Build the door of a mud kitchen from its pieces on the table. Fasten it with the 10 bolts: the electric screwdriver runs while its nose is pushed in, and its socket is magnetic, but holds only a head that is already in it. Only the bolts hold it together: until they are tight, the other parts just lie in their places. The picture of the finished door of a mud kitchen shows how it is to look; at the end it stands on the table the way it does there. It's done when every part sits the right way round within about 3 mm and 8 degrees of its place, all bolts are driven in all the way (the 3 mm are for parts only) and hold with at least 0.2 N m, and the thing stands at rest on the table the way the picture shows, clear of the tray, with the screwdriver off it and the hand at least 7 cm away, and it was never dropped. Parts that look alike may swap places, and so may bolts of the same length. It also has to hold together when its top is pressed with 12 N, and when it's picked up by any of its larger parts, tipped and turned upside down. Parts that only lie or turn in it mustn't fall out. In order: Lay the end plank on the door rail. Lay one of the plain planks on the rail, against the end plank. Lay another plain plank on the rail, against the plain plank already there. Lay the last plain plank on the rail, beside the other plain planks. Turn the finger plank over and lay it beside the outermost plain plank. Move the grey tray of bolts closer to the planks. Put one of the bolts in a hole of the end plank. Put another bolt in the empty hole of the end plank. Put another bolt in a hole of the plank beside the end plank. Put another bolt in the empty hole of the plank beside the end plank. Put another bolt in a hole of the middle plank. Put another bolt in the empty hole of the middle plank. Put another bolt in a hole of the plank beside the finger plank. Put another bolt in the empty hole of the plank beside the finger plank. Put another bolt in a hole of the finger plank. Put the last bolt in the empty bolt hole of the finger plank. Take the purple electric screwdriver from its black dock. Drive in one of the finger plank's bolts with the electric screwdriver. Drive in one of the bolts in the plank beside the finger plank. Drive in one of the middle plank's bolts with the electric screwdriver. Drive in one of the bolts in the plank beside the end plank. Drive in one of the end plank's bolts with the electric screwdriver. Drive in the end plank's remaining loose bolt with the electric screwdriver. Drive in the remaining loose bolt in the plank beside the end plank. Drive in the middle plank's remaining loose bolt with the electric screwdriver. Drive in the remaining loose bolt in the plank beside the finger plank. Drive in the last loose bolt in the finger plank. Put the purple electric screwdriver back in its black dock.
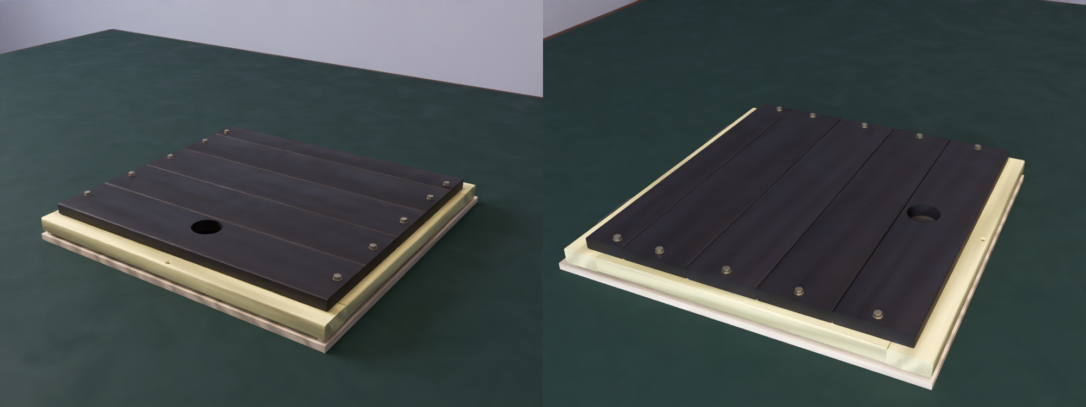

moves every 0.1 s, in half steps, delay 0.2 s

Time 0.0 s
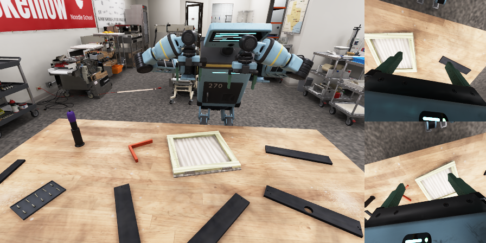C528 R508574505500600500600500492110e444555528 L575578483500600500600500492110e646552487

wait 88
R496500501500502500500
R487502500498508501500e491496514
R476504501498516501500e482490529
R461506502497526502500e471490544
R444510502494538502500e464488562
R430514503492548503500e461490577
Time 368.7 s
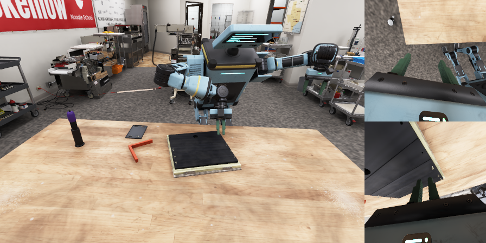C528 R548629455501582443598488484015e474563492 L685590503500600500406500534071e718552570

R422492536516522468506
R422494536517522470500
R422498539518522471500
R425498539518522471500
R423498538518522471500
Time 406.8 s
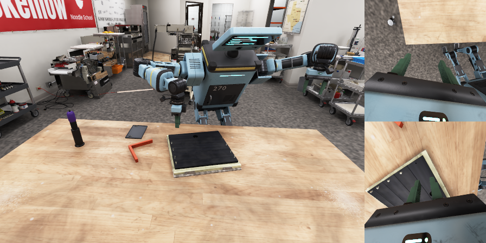C528 R491627472497600499515502599024e440562528 L685590503500600500406500534071e718554570

R386512516502502539500
R388514514501502537500
R388516514501504537500
R388518514501504537500
R391522515502504536500e493524528
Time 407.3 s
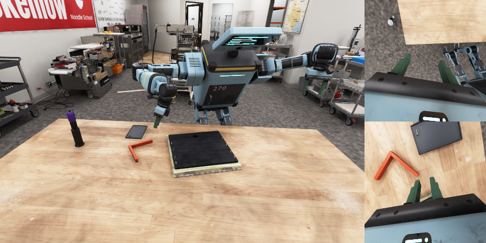C528 R461630476464593500517506598024e435571538 L685590503500600500406500534071e718554570

R398526514502502536500
R408530511500502533500
R426534511500502527500
R443532508500500520500
R464530505500500513500
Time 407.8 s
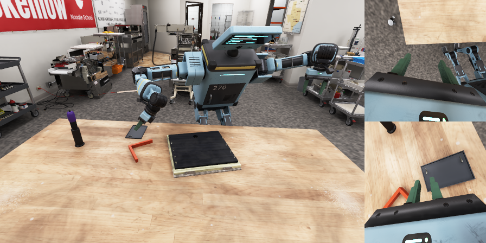C528 R433637479437578503517511598024e434578545 L685590503500600500406500534071e718553570

R480526503500500507500
R492518499
R498512501
hold
R500502500
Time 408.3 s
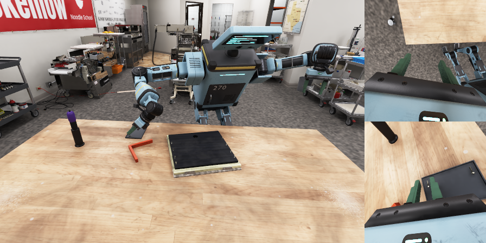C528 R424644480429570503517512598024e434578545 L685590503500600500406500534071e718553570

hold
hold
hold
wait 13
R500500500500500500486
R501504502500496500500
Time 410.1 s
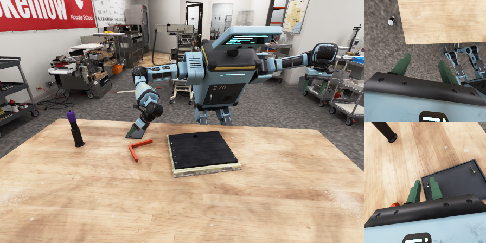C528 R424645480429571503517512598024e434578545 L685590503500600500406500534071e718553570

R501506502500492500500
R501508502500490500500
R501510502500492500500
R501510502
R500510500500498500500
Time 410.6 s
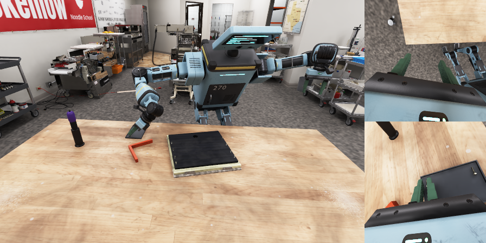C528 R424646481429571499511512599010e433580547 L685590503500600500406500534071e718553570

R500510500
R500510500
R500508500
R500500500
hold
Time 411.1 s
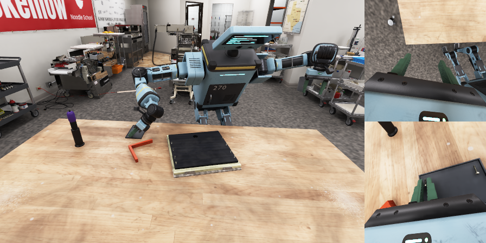C528 R424648481429570498510512599010e433580546 L685590503500600500406500534071e718553570

hold
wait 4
R500500500500500500490
hold
hold
hold
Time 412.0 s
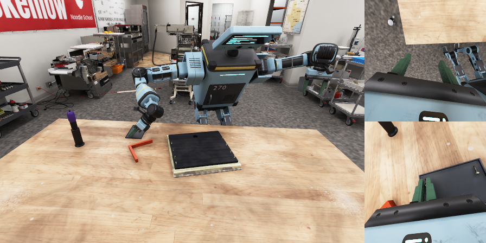C528 R424648481429570498510512599006e433580547 L685590503500600500406500534071e718553570

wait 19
R500496500
R500492500
R503480498499500498500
R506468498499500496500
R518462497500500487500
R532458493500498477500
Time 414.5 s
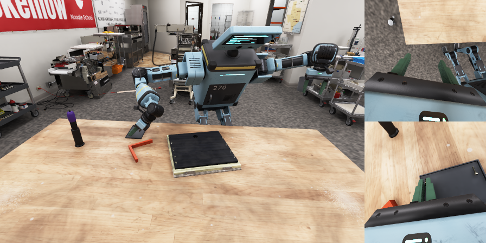C528 R425646481429571498510512599006e433581548 L685590503500600500406500534071e718553570

R549462485501498464500
R564468482501498454500
R576476481501498444500
R586484481500496437500
R589490478499496436500
